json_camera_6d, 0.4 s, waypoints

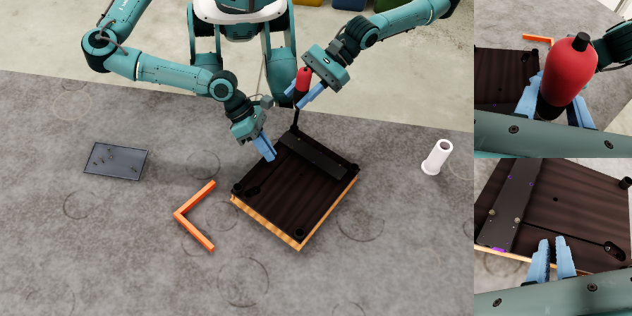R 82 -9 1197, 55 77 34, -28 55 -79, 10. L 137 -141 1128, -71 69 14, -59 -69 42, 34. Base. Camera 1830, 0 -54 -84
{"right": {"position": [0.082, -0.009, 1.197], "rotation": [0.789, -0.339, -0.513, -0.279, 0.546, -0.790], "gripper": 0.010}, "left": {"position": [0.137, -0.141, 1.128], "rotation": [-0.392, -0.215, -0.895, -0.590, -0.688, 0.423], "gripper": 0.034}, "base": [0.000, 0.000, 0.000]}

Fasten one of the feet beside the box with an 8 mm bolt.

{"right": {"position": [0.081, -0.007, 1.201], "rotation": [0.793, -0.332, -0.510, -0.277, 0.549, -0.788], "gripper": 0.011}, "left": {"position": [0.137, -0.139, 1.131], "rotation": [-0.394, -0.214, -0.894, -0.590, -0.687, 0.424], "gripper": 0.010}, "base": [0.000, 0.000, 0.000]}
